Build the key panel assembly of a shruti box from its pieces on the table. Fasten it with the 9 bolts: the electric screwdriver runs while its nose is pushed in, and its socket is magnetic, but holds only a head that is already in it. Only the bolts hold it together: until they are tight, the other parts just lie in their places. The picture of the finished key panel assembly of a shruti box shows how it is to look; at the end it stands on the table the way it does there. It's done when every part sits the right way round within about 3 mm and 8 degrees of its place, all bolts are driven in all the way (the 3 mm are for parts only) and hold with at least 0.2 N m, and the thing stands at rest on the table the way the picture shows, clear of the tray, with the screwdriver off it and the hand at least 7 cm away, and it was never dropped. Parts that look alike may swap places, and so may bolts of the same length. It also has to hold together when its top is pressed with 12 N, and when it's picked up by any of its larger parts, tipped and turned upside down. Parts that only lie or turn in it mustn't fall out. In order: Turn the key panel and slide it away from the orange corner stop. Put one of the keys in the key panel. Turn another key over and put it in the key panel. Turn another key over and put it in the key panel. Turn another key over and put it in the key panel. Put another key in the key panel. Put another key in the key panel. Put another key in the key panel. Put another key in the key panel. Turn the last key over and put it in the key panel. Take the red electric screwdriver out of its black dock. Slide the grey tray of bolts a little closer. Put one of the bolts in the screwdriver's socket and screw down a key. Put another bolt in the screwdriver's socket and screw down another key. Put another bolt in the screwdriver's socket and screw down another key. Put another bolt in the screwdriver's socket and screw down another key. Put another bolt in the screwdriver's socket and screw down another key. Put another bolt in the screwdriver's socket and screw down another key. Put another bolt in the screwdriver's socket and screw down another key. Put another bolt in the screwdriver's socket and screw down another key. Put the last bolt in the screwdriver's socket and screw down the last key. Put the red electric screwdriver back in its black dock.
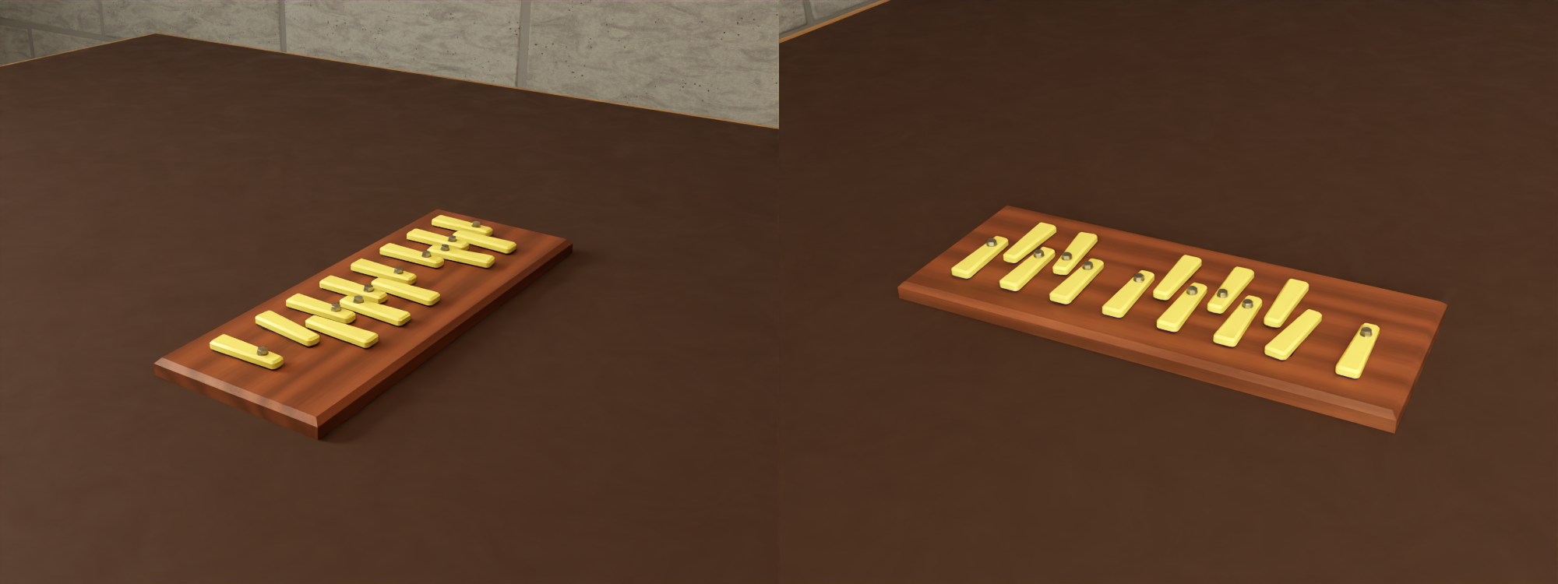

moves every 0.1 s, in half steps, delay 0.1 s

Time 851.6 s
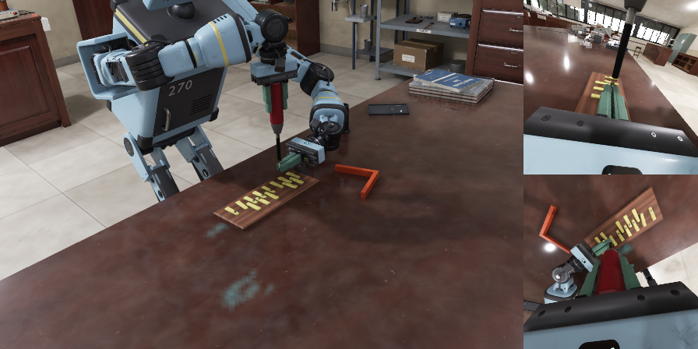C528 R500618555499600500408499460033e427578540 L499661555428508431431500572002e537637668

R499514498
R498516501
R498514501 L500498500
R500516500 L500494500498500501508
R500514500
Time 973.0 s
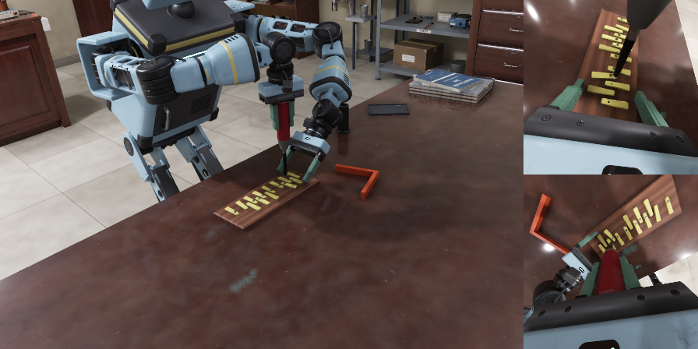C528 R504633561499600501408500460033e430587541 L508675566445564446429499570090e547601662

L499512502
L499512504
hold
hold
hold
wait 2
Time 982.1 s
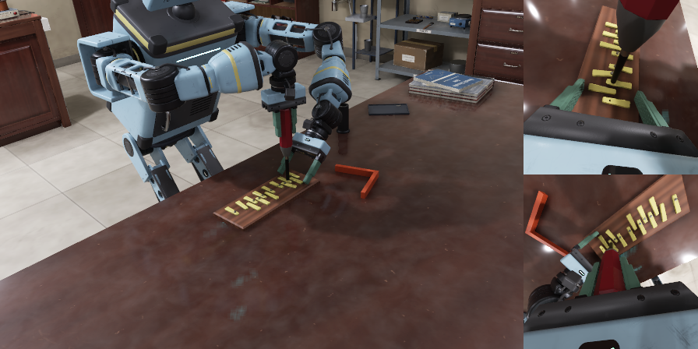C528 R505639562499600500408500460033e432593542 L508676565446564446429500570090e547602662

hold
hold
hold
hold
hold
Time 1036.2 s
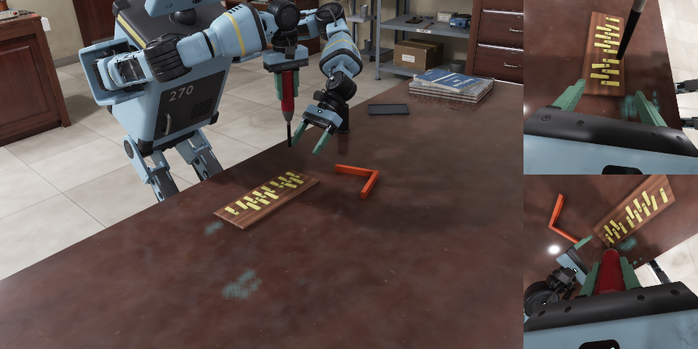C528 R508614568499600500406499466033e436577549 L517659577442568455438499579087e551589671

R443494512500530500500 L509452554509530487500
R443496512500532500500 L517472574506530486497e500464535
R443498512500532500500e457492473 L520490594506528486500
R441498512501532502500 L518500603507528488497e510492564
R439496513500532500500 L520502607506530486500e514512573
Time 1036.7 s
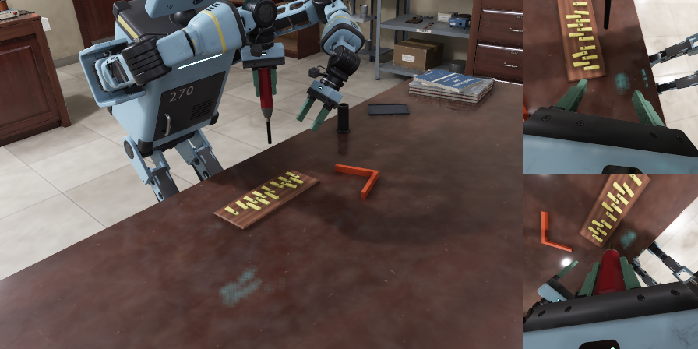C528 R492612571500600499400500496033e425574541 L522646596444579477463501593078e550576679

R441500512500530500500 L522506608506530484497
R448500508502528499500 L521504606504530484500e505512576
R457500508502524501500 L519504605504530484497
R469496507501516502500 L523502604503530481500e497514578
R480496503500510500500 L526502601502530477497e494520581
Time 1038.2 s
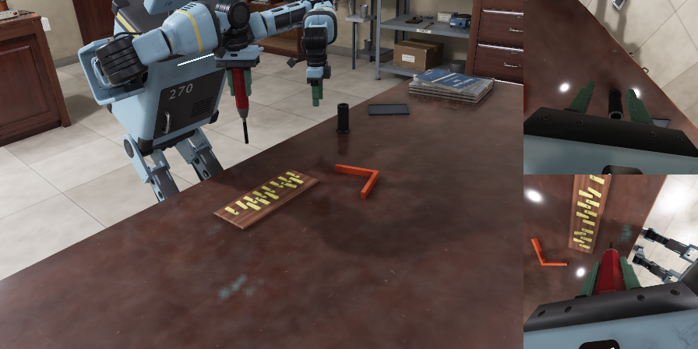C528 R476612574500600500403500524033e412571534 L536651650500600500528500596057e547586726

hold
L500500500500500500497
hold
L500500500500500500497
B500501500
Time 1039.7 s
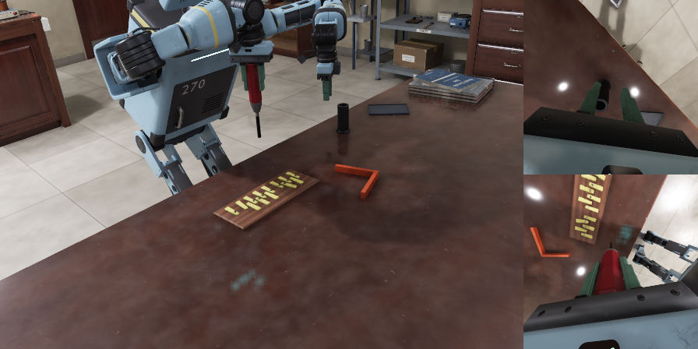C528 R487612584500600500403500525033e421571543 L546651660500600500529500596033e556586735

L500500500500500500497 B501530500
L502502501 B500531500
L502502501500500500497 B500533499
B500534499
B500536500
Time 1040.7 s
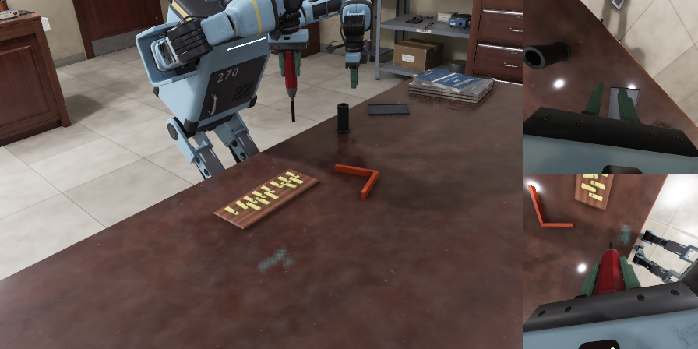C528 R512612608500600500403500525033e448571568 L572651684501600500529500596027e584586759

B500539500
L500500500500500500497 B500539499
B500539499
B501538499
B501537500
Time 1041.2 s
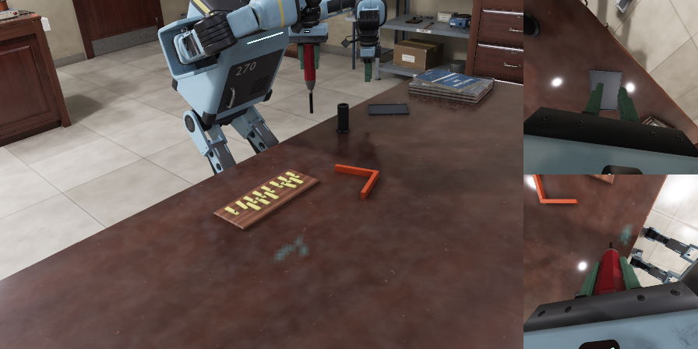C528 R529612625500600500403500525033e463571583 L589651700501600500529500596027e599586774

B500536500
B500535500
L498498501500500500503 B500534499
B500531499
L500500500500500500497 B500530500
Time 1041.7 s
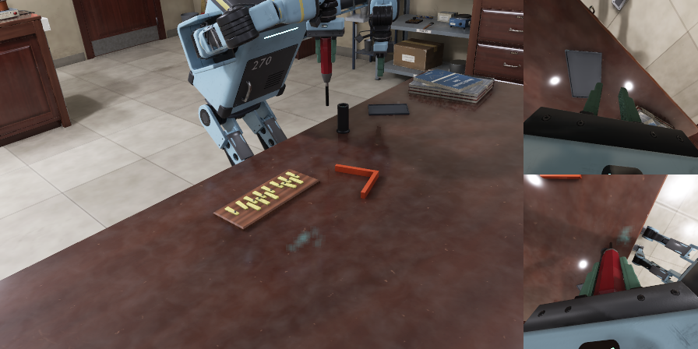C528 R543612638500600500403500525033e477571597 L603651713500600500529500596030e614586787

B500527500
B500526500
B500523500
B501521500
B501518499
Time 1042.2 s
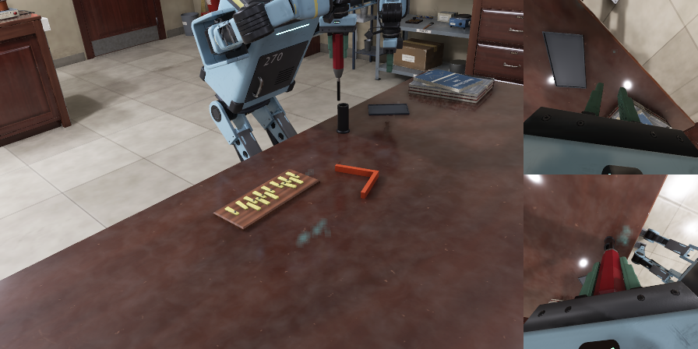C528 R554612647500600500403500525033e488571607 L614651723500600500529500596027e625586797

B500515499
L498500499500500500503 B500513500
B500510500
L500500500500500500497 B500507500
B500504500
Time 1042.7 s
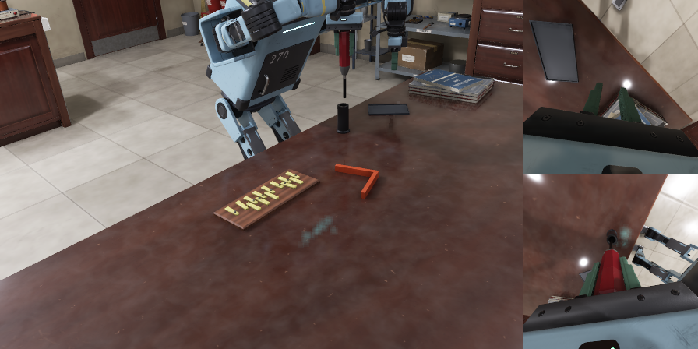C528 R559612652500600500403500525033e494571612 L619651727500600500529500596030e631586802

hold
hold
hold
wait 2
L500500500500500500503
hold
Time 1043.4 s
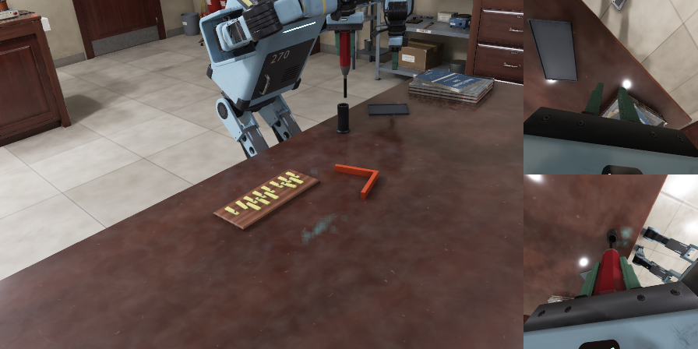C528 R559612652500600500403500525033e495571613 L619651728500600500529500596027e631586803

hold
L500500500500500500497
hold
hold
hold
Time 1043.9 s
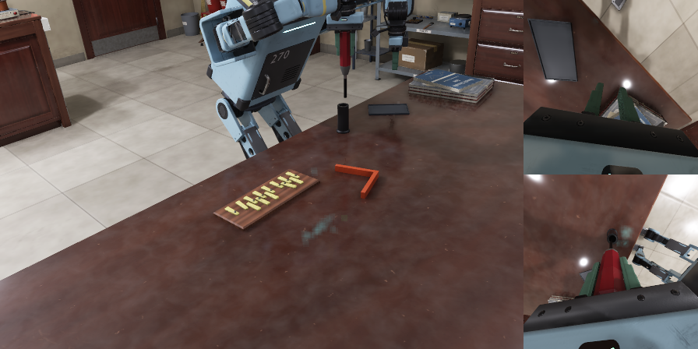C528 R559612652500600500403500525033e495571613 L619651728500600500529500596027e632586803

hold
hold
L501500502500500500503
hold
L500500500500500500497
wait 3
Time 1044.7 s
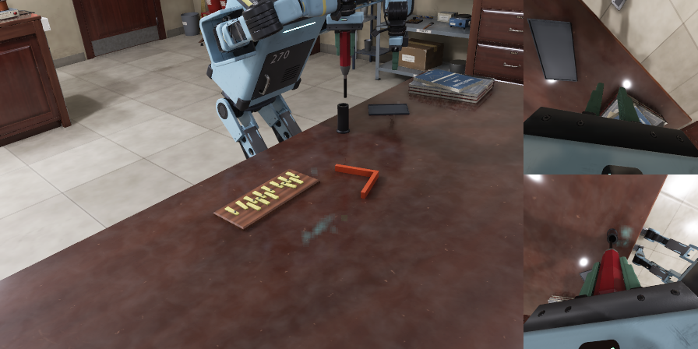C528 R559612652500600500403500525033e495571613 L619651728500600500529500596026e631586803

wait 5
R498500501
R498504499
R495512497
R493516498
R493520498
R493524498
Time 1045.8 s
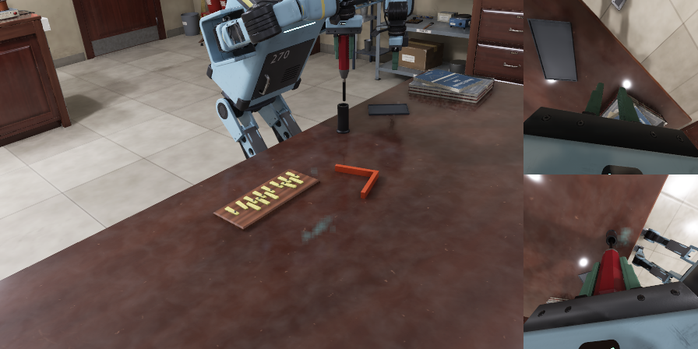C528 R558616652500600500403500525033e494573612 L619651728500600500529500596026e632586803

R496528499
R498528499
R500530500
R500534500
R500540500
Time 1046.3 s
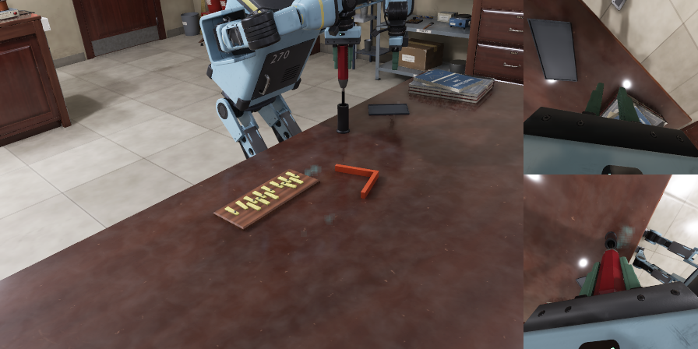C528 R557624652500600500403500525033e493577610 L619651728500600500529500596026e632586803

R500542500
R500542500
R499538502
R499534502e499512498
R498528501
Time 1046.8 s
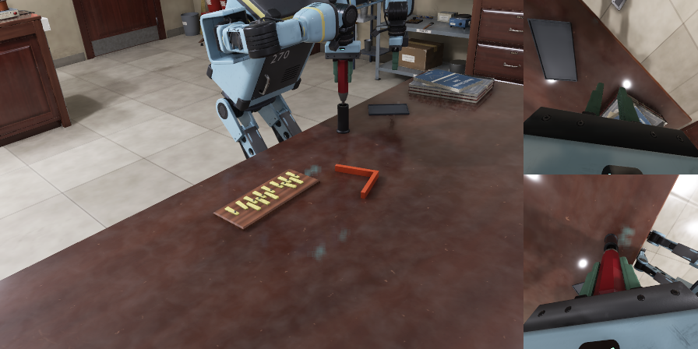C528 R557636652500600500403500525033e493584609 L619651728500600500529500596026e632586803

R500518500
R500514500
R500510500
R500506500
R500502500
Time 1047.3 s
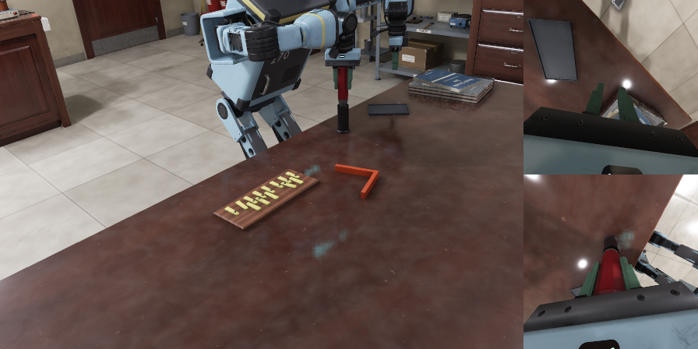C528 R557641652500600500403500525033e493586609 L619651728500600500529500596026e631587803

R500502500
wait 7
R500502500500500500527
hold
hold
hold
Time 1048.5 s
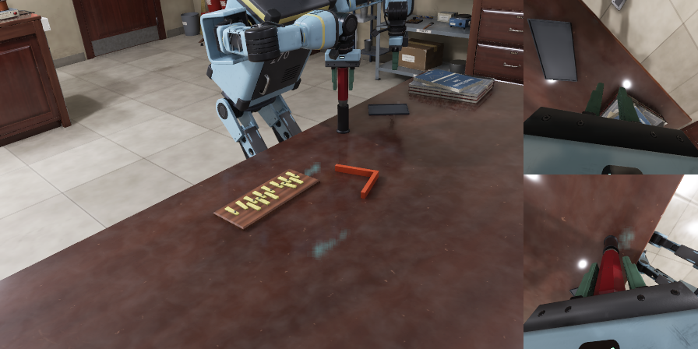C528 R557642652500600500403500525050e493587609 L619651728500600500529500596026e632587803

hold
R500494500
R500484500
R500468500
R499454498
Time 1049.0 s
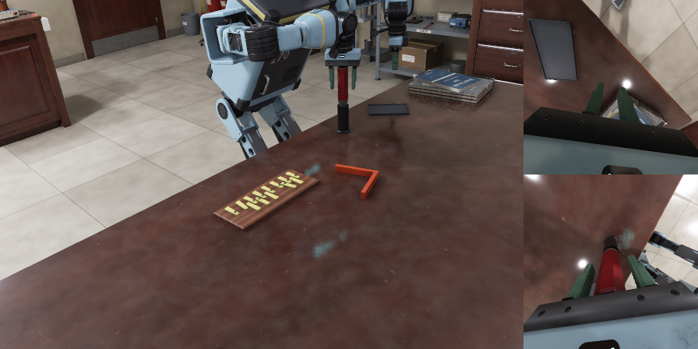C528 R557640652500600500403500525060e493586609 L619651728500600500529500596026e632587803

R500442500
R500434500
R502430499e498458509
R504432499
R502436501
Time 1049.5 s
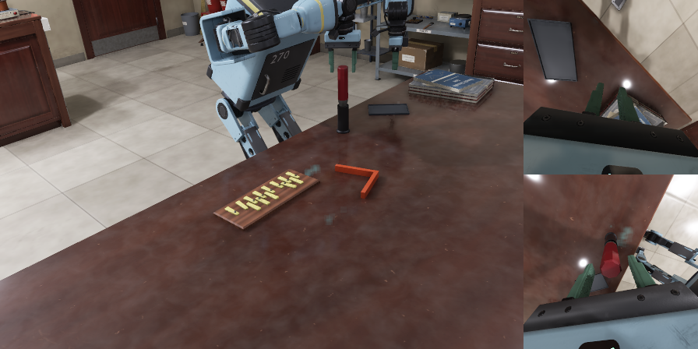C528 R557626652500600500403500525060e493578610 L619651728500600500529500596026e632586803

R500444500
R498458501
R498474501
R500488500
hold
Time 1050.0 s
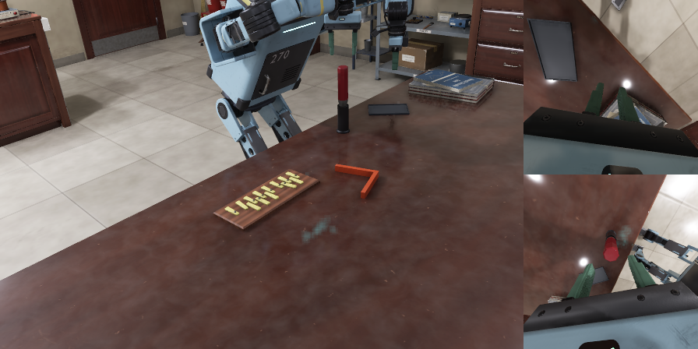C528 R557611652500600500403500525060e493571612 L619651728500600500529500596026e632586803

R500500500
hold
hold
hold
hold
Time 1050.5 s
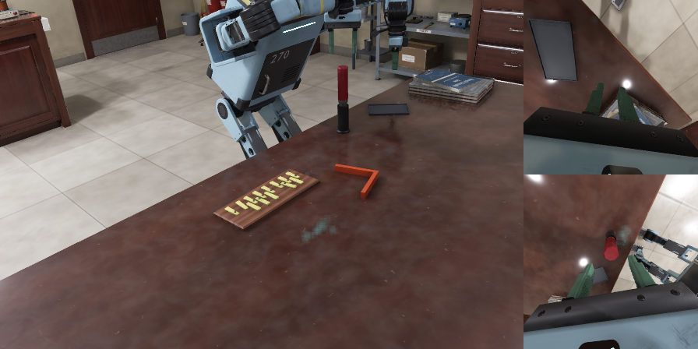C528 R557610652500600500403500525060e493571612 L619651728500600500529500596026e632586803

hold
hold
hold
hold
hold
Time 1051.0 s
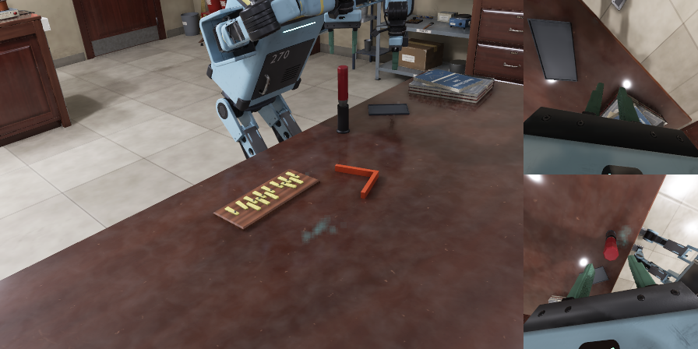C528 R557610652500600500403500525060e493571612 L619651728500600500529500596026e632586803

done
